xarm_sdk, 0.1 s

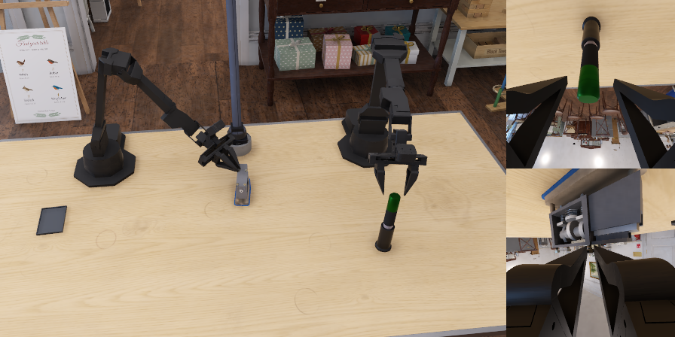R 218 -18 91, 63 68 -37, -73 68 2, 8. L 496 395 200, 48 -8 -87, 16 99 0, 56. Camera 1480 -94 1152, -76 8 -64, 10 99 0
right.set_servo_cartesian([218.4, -18.1, 90.9, 177.4, 68.0, -135.4])
right.set_gripper_position(105)
left.set_servo_cartesian([495.7, 394.7, 200.5, 179.9, 29.2, 170.5])
left.set_gripper_position(719)

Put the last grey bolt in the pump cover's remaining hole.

right.set_servo_cartesian([218.5, -17.9, 91.1, 177.4, 68.0, -135.5])
right.set_gripper_position(41)
left.set_servo_cartesian([495.7, 394.5, 200.3, 179.9, 29.2, 170.5])
